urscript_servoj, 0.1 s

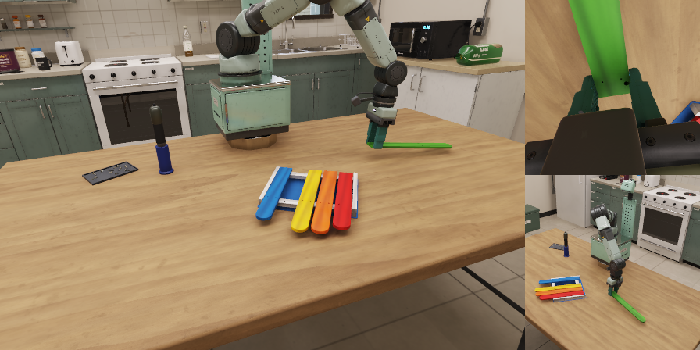R joints -27 61 29 96 -46 42 1, 342 320 59, -2 -10 -99, 99 -15 0, 38. Camera 1168 -337 431, -86 28 -43, 32 95 -4
servoj([-0.4728, 1.0637, 0.5024, 1.6733, -0.8035, 0.7316, 0.0170])
rq_move(152)

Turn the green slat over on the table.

servoj([-0.4869, 1.0269, 0.5394, 1.5752, -0.7473, 0.9871, -0.0932])
rq_move(161)
